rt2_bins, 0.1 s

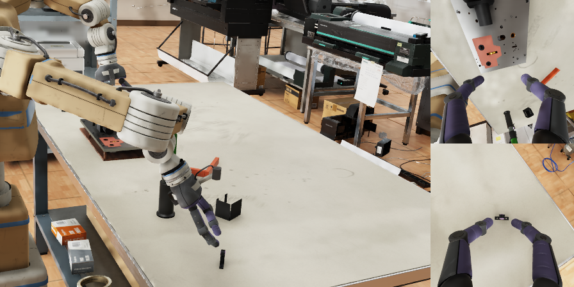R 431 -392 830, 48 -30 -83, -53 -85 0, 33, tips 0 -25 146, 0 24 147. L 437 310 903, 17 -24 -96, 97 -13 20, 68, tips 0 43 146, 0 -42 147. Base. Camera -146 -1447 1457, 44 83 -33, 89 -44 8

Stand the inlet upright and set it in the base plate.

0 130 127 121 128 128 128 189 128 128 128 128 128 128 128 128 128 128 128 128 118 128 128 128 128 128 128 128 128 128
